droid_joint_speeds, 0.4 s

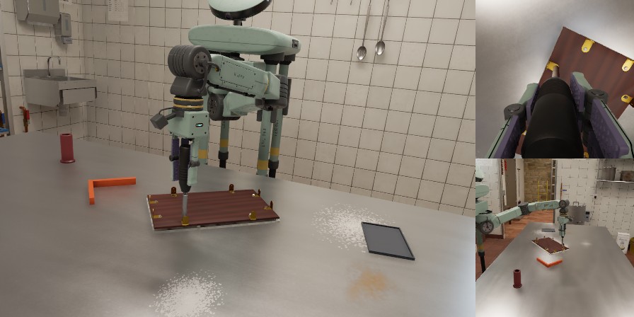R joints -49 105 84 69 79 100 7, 823 149 132, 2 1 -100, -47 -88 -2, 34. Torso joints 543. Base. Camera 1494 492 403, -91 -30 -29, -34 94 8

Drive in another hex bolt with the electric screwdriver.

[0.00, 0.02, -0.01, -0.01, -0.01, 0.02, 0.01, 1.00, 0.000, 0.000, 0.000, 0.000]
